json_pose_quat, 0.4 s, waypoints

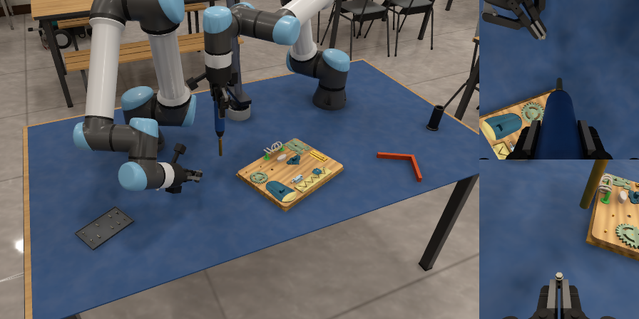R 394 -321 82, -41 73 -54, 80 58 18, 2. L 354 -217 285, -1 0 -100, -100 4 1, 32. Camera 1337 -579 925, -71 31 -63, 40 92 1
{"right": {"position": [0.394, -0.321, 0.082], "rotation": [0.383, -0.361, -0.801, -0.286], "gripper": 0.002}, "left": {"position": [0.354, -0.217, 0.285], "rotation": [0.002, 0.694, -0.720, -0.004], "gripper": 0.032}}

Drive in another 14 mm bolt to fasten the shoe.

{"right": {"position": [0.374, -0.269, 0.085], "rotation": [0.447, -0.446, -0.707, -0.317], "gripper": 0.000}, "left": {"position": [0.354, -0.217, 0.286], "rotation": [0.000, 0.694, -0.720, -0.005], "gripper": 0.000}}
